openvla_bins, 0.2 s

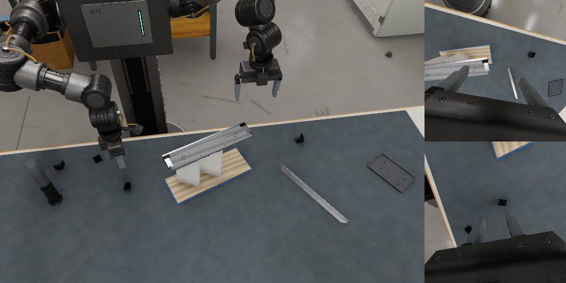R -307 59 1179, 3 66 75, 33 70 -63, 44. L 139 -150 1119, 0 62 78, 99 -11 10, 110. Base. Camera 1099, 1 -62 -78

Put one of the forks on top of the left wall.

128 148 133 134 152 164 102 128 128 128 128 128 128 255 128 128 128
